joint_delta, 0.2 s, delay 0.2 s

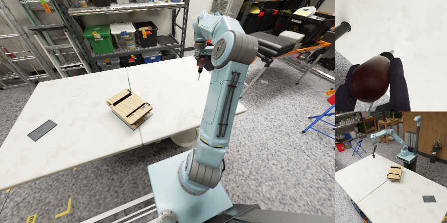R joints 38 34 27 67 -55 107 -20, 565 -243 346, -13 -8 -99, 44 89 -13, 34. Torso joints 477. Base. Camera 12 159 698, 59 -21 -78, -34 -94 0

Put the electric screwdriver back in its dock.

R558533486444381576134492
